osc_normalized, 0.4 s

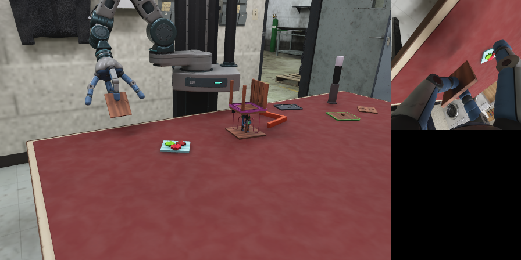R 395 -294 885, 55 32 -77, 66 38 64, 0, tips 0 -5 157, 97 0 156, 0 14 158, -97 0 156. Base. Camera 1454 -17 1169, -93 1 -36, 1 100 2

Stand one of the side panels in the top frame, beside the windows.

[0.047, 0.071, 0.005, -0.001, -0.002, 0.040, 1.00, 0.000, 0.000, 0.000, 0.000, 0.000, 0.000, 0.000, 0.000, 0.000, 0.000, 0.000, 0.000, -0.054, -0.001, 0.066]
